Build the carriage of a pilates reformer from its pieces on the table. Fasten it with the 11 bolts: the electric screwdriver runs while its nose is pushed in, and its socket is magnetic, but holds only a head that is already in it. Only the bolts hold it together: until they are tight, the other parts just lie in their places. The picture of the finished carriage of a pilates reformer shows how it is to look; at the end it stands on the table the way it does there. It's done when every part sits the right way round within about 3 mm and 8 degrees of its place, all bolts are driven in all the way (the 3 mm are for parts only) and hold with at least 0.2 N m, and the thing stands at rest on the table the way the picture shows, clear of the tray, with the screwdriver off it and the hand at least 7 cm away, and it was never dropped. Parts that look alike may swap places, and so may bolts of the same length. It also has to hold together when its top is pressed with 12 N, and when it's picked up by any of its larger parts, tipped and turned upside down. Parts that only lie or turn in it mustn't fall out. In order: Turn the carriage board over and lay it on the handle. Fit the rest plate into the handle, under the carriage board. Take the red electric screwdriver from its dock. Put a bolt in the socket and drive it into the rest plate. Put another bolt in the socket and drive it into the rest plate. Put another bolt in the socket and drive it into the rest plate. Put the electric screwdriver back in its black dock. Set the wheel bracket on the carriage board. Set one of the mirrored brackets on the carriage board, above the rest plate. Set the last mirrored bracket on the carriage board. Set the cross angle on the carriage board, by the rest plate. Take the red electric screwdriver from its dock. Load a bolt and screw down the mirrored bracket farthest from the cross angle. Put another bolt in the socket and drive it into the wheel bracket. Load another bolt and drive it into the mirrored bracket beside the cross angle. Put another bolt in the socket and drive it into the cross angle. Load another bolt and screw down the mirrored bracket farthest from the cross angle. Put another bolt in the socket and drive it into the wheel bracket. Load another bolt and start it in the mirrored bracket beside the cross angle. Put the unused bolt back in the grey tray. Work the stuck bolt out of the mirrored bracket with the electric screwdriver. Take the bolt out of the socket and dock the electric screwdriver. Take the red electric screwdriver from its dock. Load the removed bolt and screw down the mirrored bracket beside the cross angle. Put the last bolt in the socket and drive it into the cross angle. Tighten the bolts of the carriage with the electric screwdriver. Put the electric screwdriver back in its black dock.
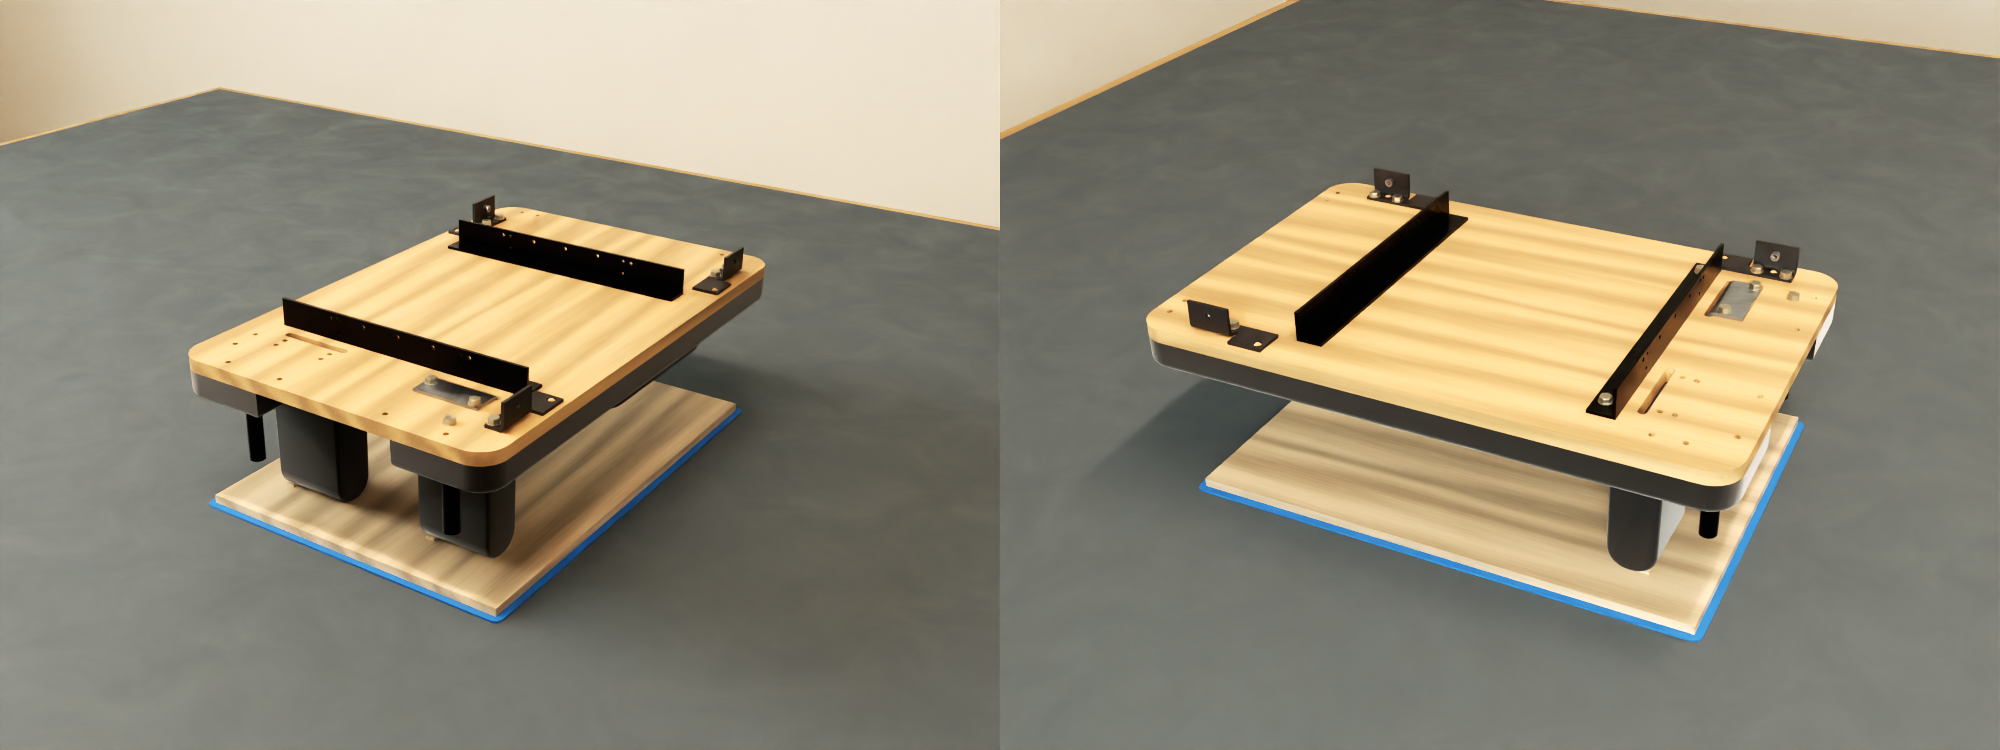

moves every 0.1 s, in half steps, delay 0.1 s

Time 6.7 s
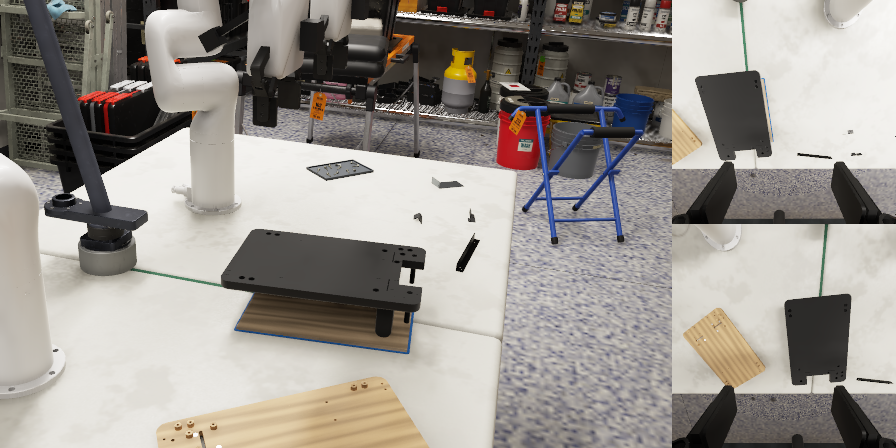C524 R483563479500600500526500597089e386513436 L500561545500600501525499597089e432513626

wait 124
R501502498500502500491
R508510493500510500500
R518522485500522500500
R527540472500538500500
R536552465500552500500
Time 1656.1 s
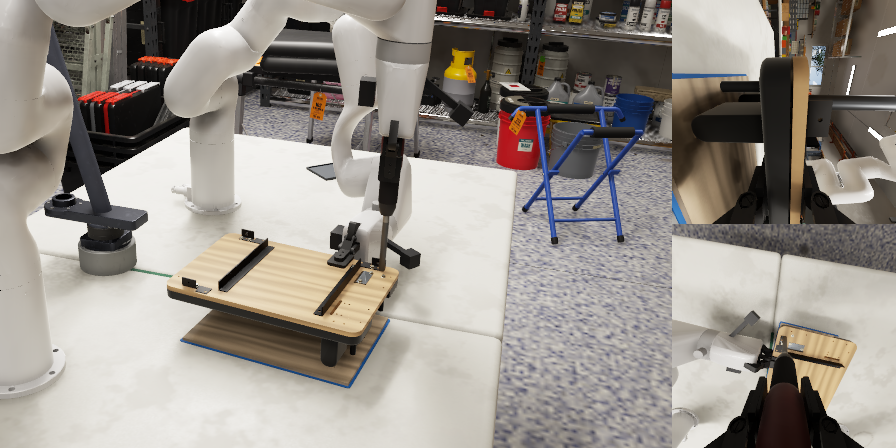C524 R522585494498600501489501401033e424517455 L506631499461502408500400498024e489537587

R499512477513502498500 L501516503
L501520507
R499512486
hold
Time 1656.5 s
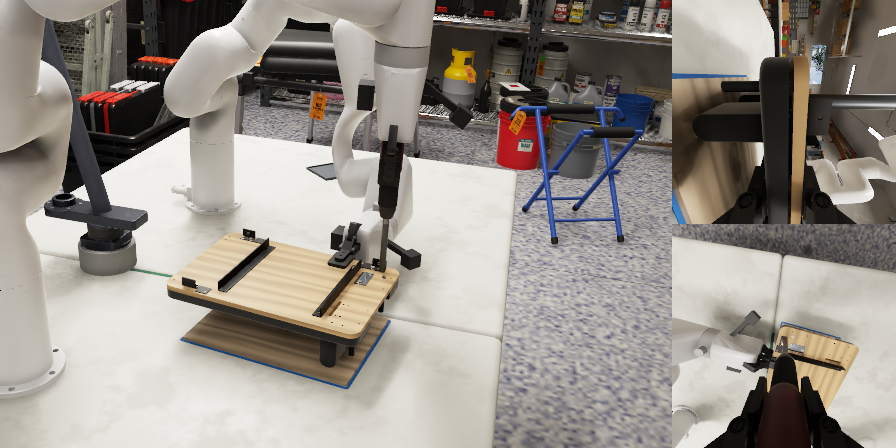C524 R522585492499600503489503401034e423517454 L507631498461502408500400498024e489537587

R499512486
hold
hold
hold
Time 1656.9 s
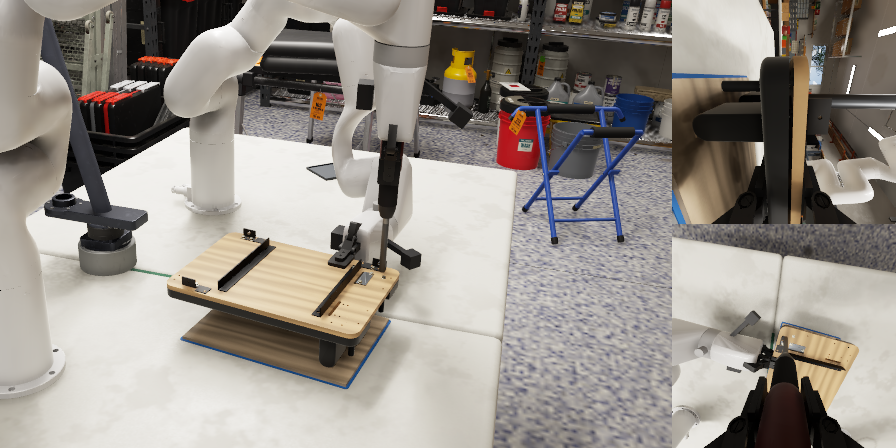C524 R522585492499600503488503401034e423517454 L507631499461502408500400498024e489537587

hold
hold
hold
hold
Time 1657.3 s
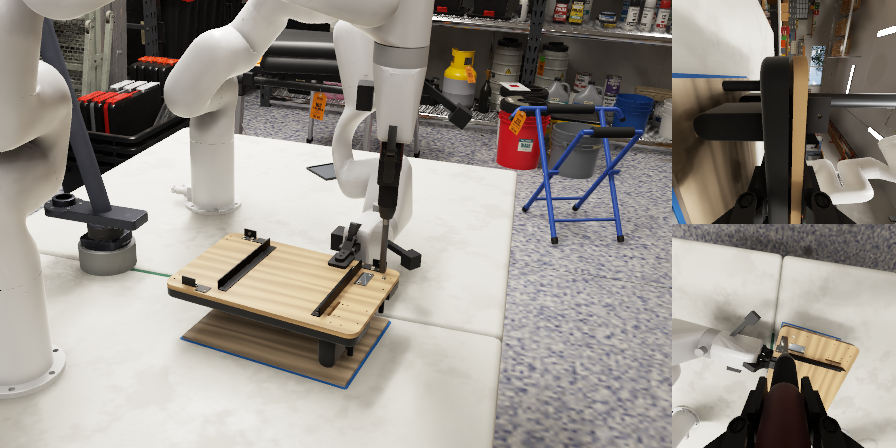C524 R522585492499600503488503401034e423517454 L507631499461502408500400498024e489537587

hold
hold
hold
hold
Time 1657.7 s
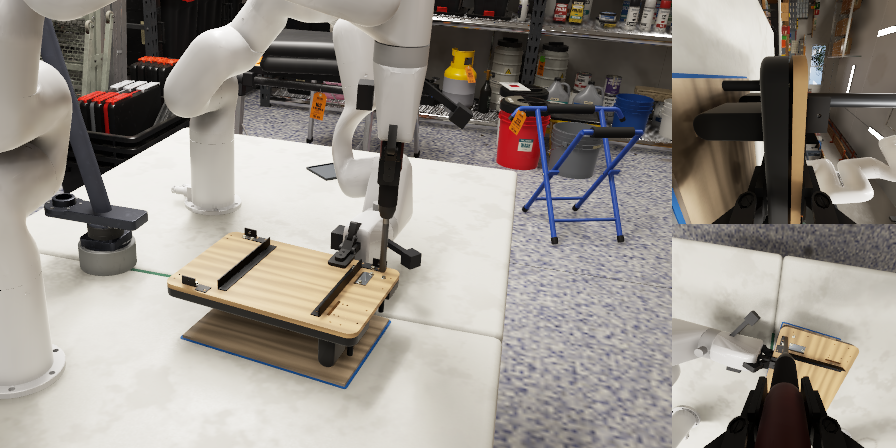C524 R522585492499600503489503401034e423517454 L507631499461502408500400498025e489537587

hold
hold
hold
hold
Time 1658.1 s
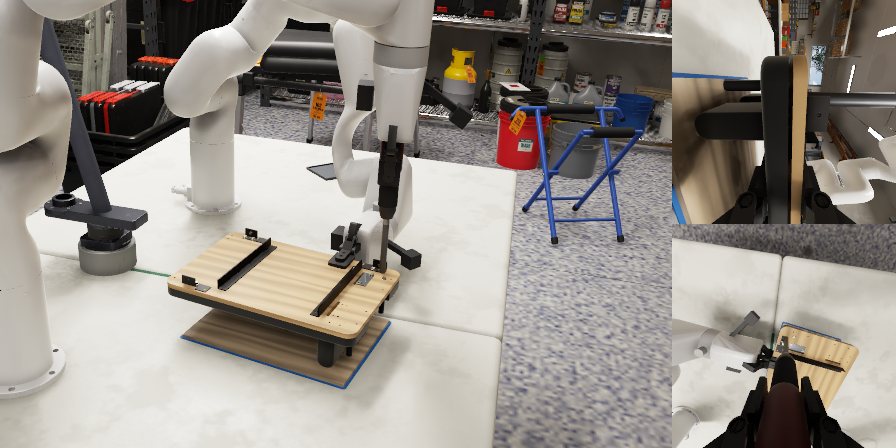C524 R522585492499600503488503401034e423517454 L507631499461502408500400498024e489537587

hold
hold
hold
hold
